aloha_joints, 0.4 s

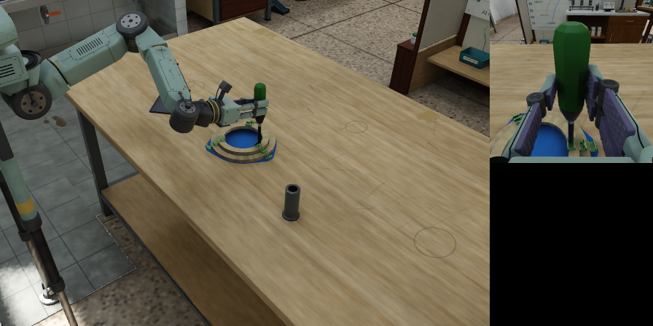R joints -1 108 103 111 153 97 -110, 754 -386 176, 98 -7 -20, -7 -100 1, 33. Torso joints 566. Base. Camera -43 -1311 927, 49 61 -62, 78 -63 0
[-0.021, 1.884, 1.796, 1.930, 2.665, 1.697, -1.927, 0.28, 0.566, 0.000, 0.000, 0.000]

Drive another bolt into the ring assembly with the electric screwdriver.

[-0.017, 1.891, 1.806, 1.929, 2.659, 1.693, -1.935, 0.16, 0.565, 0.000, 0.000, 0.000]
